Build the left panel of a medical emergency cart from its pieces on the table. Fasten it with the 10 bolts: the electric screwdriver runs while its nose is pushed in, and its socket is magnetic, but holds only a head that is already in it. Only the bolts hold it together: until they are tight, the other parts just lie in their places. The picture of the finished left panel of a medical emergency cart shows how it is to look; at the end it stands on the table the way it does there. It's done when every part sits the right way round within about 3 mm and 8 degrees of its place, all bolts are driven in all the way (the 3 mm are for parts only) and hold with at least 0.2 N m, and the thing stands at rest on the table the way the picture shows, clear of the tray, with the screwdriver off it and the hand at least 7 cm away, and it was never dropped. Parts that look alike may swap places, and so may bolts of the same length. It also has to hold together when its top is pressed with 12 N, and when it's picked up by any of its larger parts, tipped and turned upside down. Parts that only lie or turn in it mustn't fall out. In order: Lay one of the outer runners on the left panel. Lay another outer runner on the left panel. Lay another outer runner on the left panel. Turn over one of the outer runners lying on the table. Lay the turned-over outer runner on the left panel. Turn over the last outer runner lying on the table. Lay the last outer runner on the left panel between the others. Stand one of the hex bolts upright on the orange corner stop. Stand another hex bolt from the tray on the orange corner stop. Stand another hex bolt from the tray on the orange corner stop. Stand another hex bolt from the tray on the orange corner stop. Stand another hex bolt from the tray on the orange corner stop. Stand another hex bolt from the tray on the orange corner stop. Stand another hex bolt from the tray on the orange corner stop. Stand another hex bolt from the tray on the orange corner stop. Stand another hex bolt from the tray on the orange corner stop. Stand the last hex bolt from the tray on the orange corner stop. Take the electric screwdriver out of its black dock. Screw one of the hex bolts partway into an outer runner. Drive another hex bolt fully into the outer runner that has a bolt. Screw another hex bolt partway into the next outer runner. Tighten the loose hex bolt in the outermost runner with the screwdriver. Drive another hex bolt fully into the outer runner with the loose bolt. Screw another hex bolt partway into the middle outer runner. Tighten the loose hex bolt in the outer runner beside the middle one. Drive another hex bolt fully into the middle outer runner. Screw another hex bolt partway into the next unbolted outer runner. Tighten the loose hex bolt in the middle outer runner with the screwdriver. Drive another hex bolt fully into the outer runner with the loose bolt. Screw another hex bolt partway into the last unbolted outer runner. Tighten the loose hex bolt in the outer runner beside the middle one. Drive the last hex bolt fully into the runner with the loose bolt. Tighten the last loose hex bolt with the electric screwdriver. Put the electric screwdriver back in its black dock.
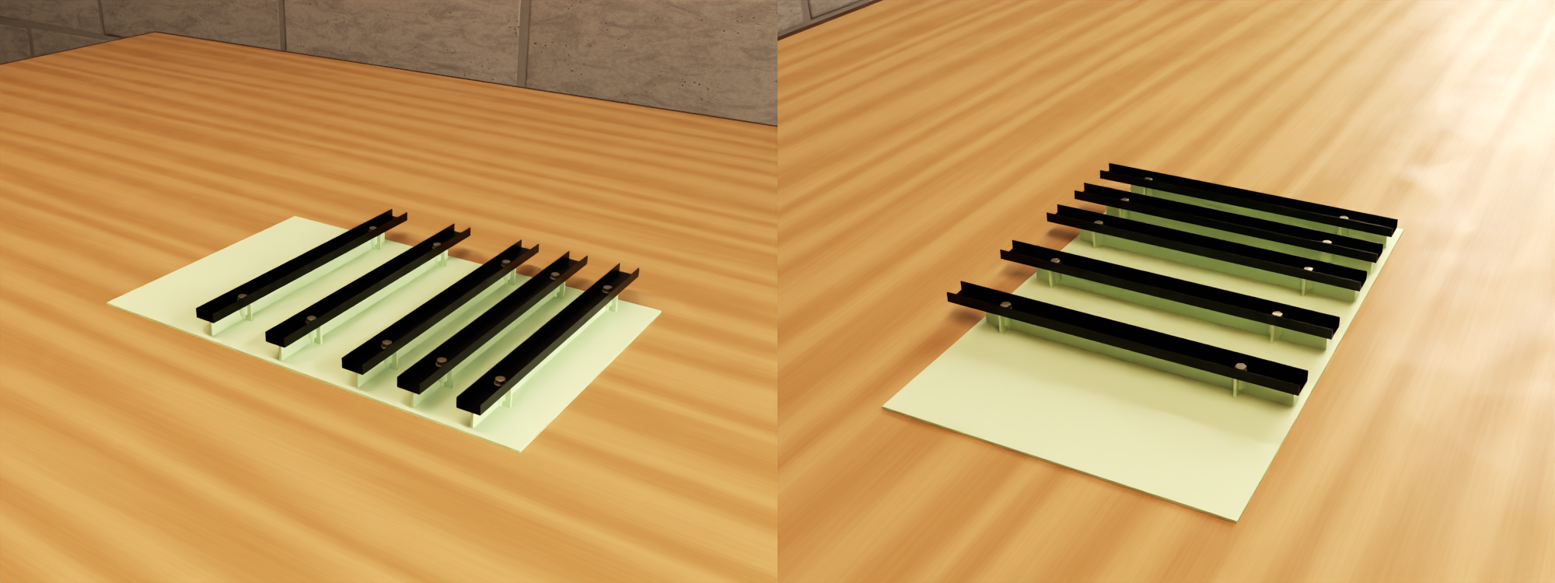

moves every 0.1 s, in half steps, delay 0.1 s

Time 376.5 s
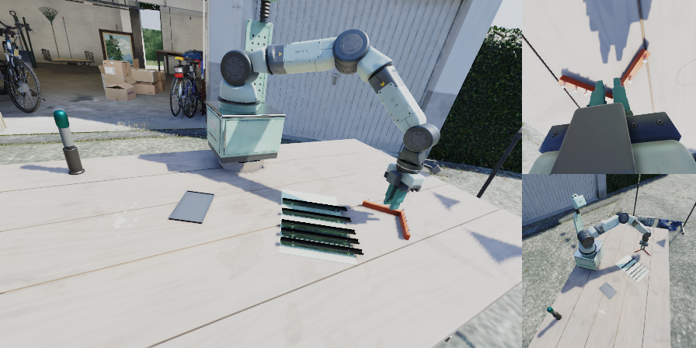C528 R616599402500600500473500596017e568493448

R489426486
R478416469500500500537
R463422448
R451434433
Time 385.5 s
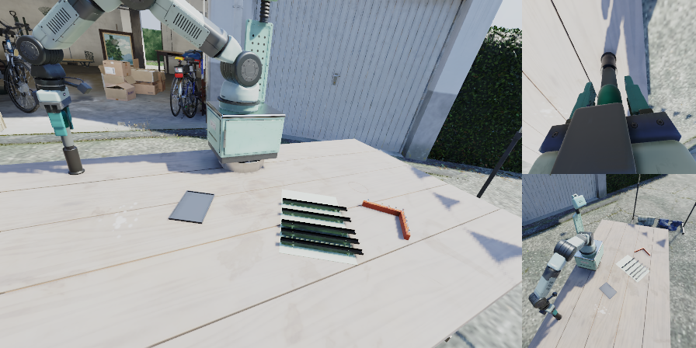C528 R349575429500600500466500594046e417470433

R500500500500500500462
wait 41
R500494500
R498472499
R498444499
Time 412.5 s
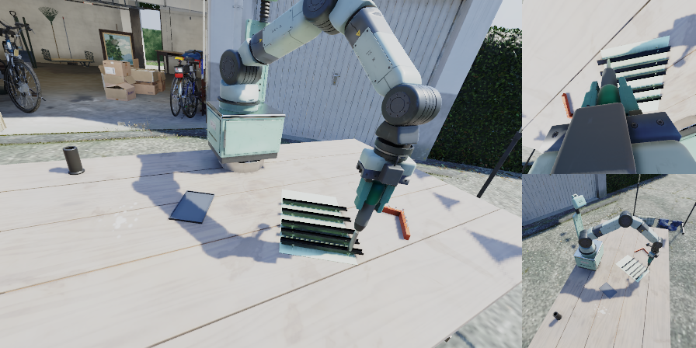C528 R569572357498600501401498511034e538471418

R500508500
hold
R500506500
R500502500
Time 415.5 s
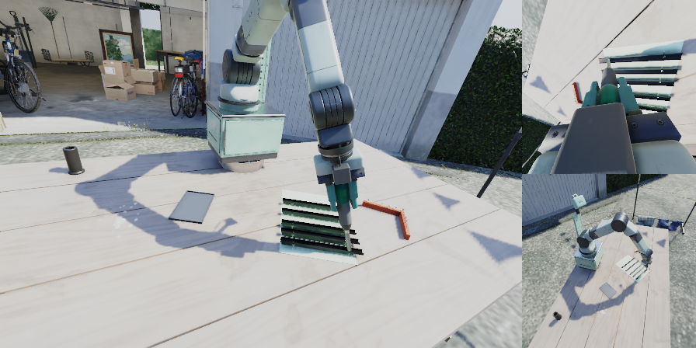C528 R555574358540592497409540511034e504460407

R490504502498500495500
R495498502
R496494500
R496492500
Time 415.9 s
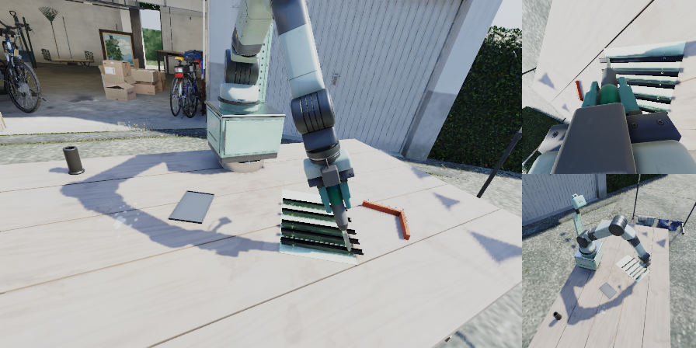C528 R553575358543590496411544510034e501460406

hold
hold
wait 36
R500496500
R499482502497498501500
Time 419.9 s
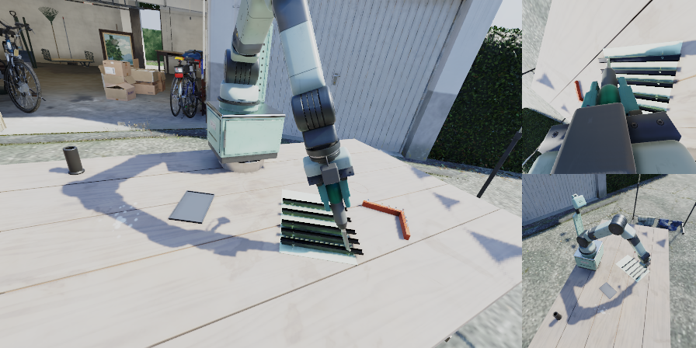C528 R552574358543590496410543510034e501459407

R499464502496494503500
R520450505494482508500
R547444510489468517500
R569454519487464518500
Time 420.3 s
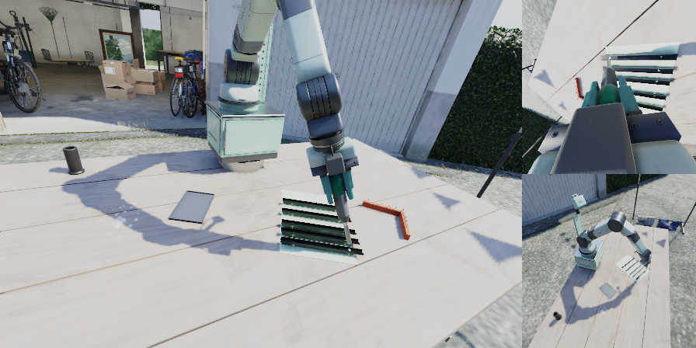C528 R554567359540591496409541503034e503455411

R582466523487462518500
R589476529489464517500
R593480533492468516500
R594482536493468514500
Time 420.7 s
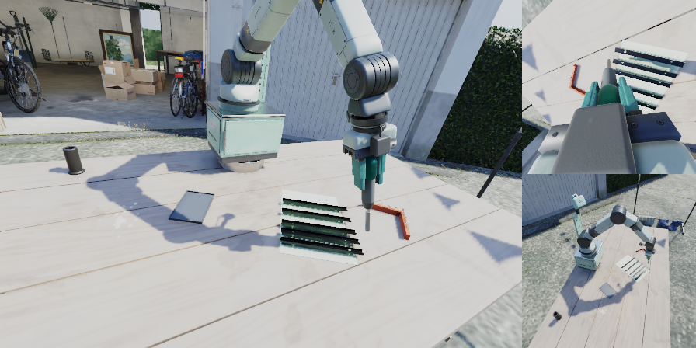C528 R571560364528596498407526474034e519454419

R592484535493468514500
R589488531496470513500
R588494530496472512500
R589498533496472512500
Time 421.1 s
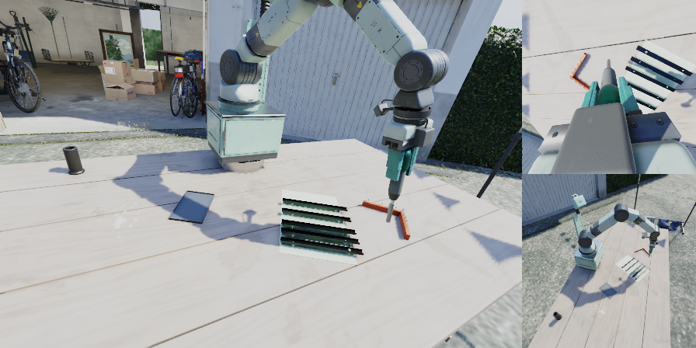C528 R591557371517599499414514451034e533459424

R585502531498470513500
R585504531498470513500
R579504526498472513500
R571504524499474511500
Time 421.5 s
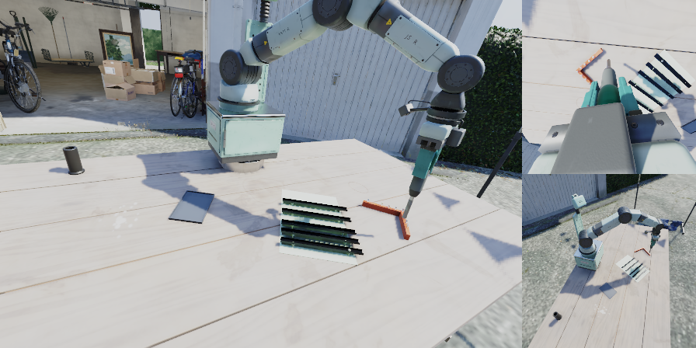C528 R610557378507600500426505433034e546471427

R556506521500478509500
R540510518500486504500
R527514513
R514512507
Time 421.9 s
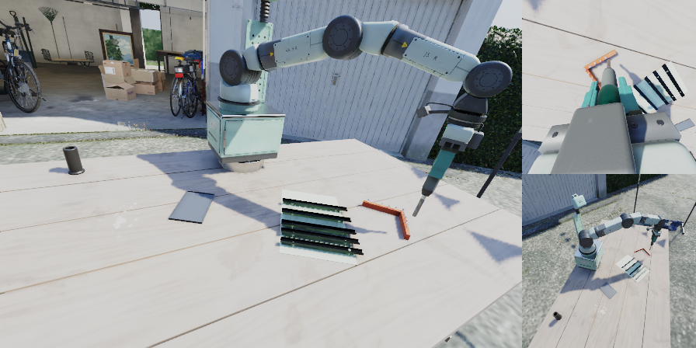C528 R622559383500600500438500422034e556488428

R505510503
R500506500
R500504500
R501500498
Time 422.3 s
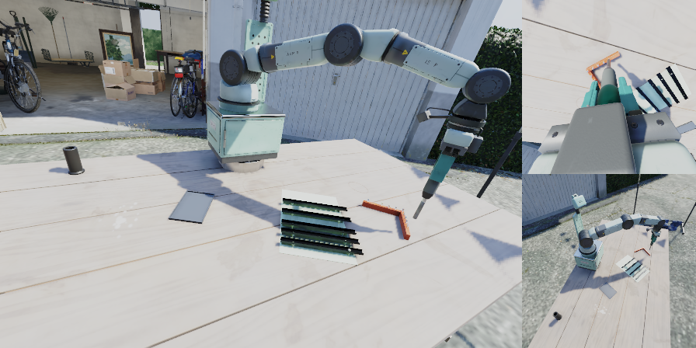C528 R624562384500600500438500422034e557491428

hold
hold
hold
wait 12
R500502500
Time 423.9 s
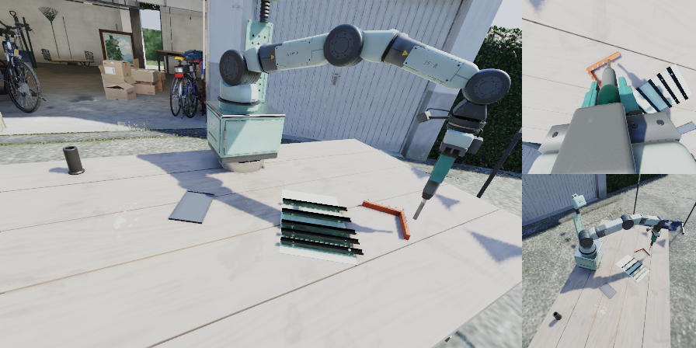C528 R624562384500600500438500422034e557491428

R497514501
R493532505501500503500
R495532506
R498516504
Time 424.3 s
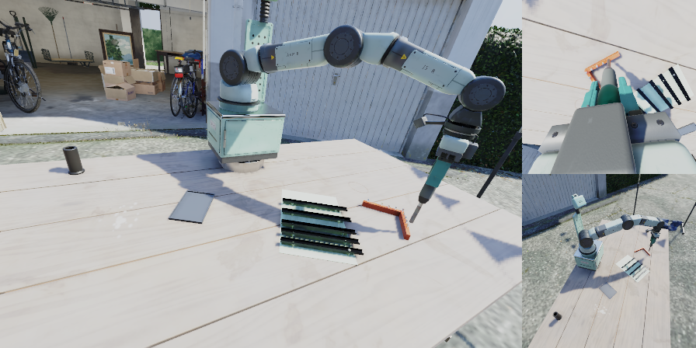C528 R623567384499600501438500422034e557492428

hold
hold
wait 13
R499498502
R500498504497500501500
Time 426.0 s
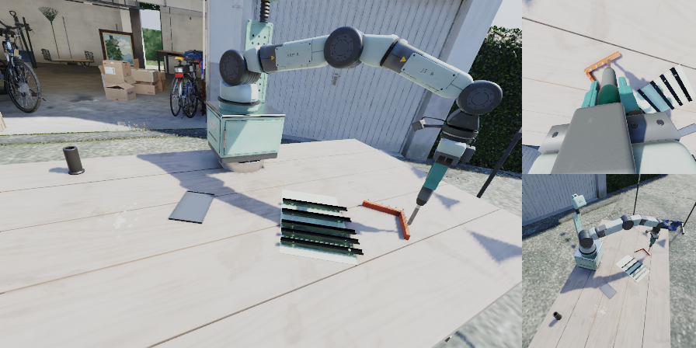C528 R623568385499600501438500422034e558492428

hold
hold
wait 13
R500500500
R500502500
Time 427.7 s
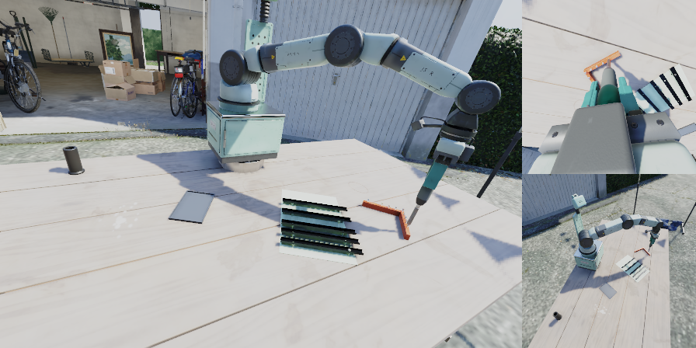C528 R624568385499600499438499422034e558491429

R500502500
hold
R500500500
hold
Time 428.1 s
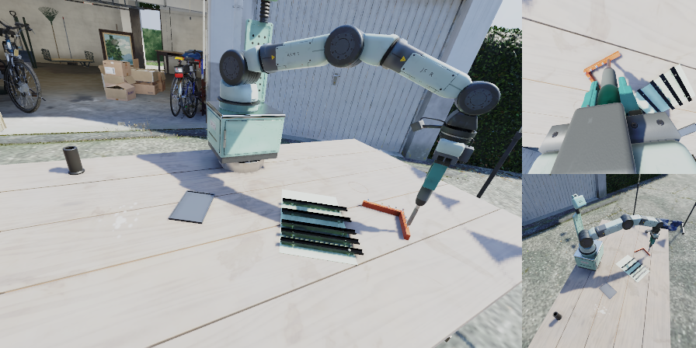C528 R624568385499600499438499422034e558491429

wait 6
R500498500
R500496500
R500494500
hold
hold
hold
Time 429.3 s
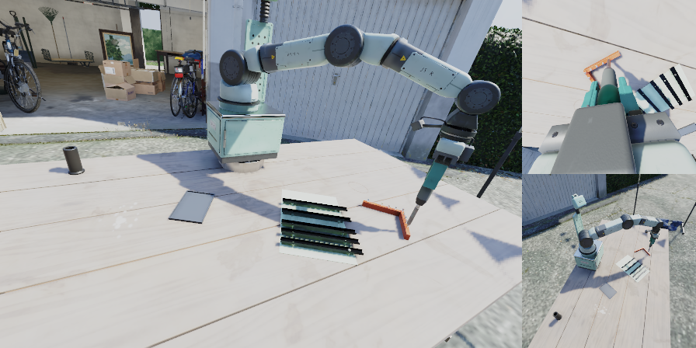C528 R623568385499600499438499422034e558491429

hold
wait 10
R500486500500498500500
R503470499500496500500
R501454498500488500500
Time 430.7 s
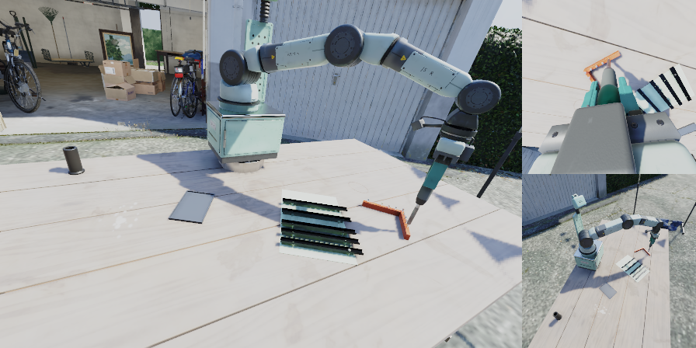C528 R623567385499600499438499421034e558491429

R497444501501476498500
R497452501501470498500
R498470499500470500500
R498488499502474501500
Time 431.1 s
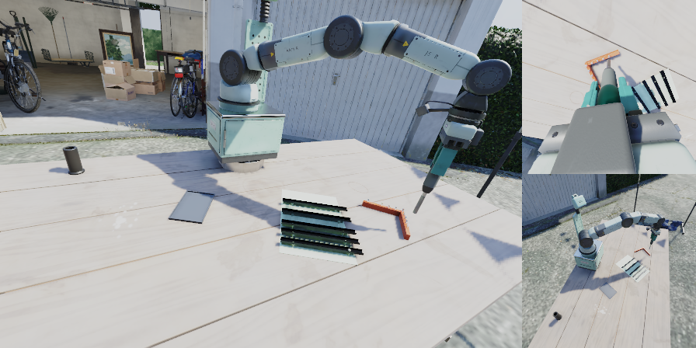C528 R623557385500600499451499413034e556486429

R498498499501480498500
R500504500501488498500
R502504501
R500506500
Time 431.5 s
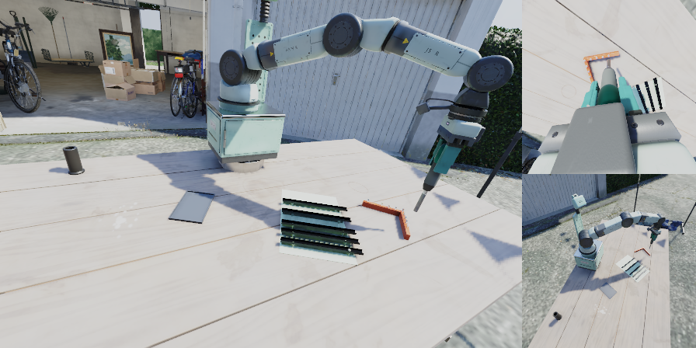C528 R623556385500600500465500406034e555486428

R500504500
R500502500
hold
hold
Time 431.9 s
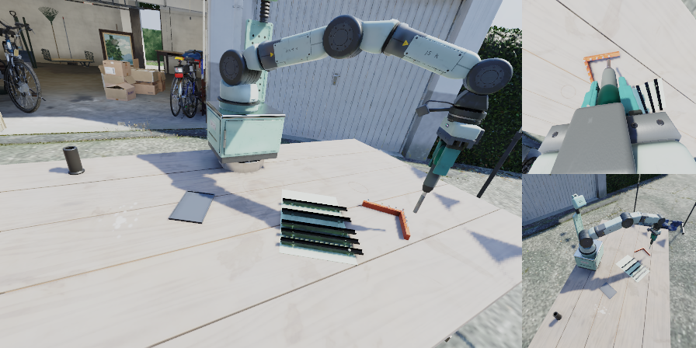C528 R623557385500600500465500406034e555486428

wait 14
R500504500
R500526500
R498554499498500499500
R497560501
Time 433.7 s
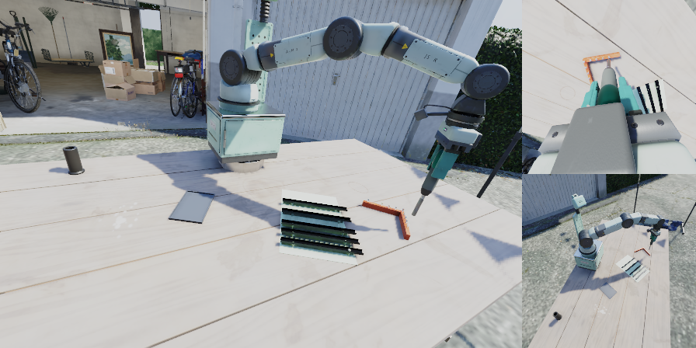C528 R623563385500600500465500406034e556488428

R499532502
R500506500
hold
hold
hold
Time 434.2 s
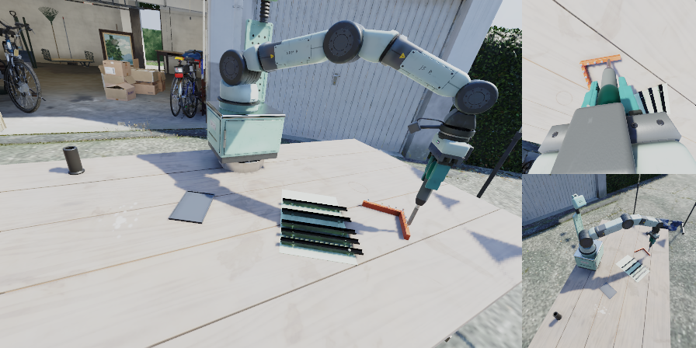C528 R623568385500600500465500406034e556489428

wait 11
R500500500
R500502500
R500504500
hold
hold
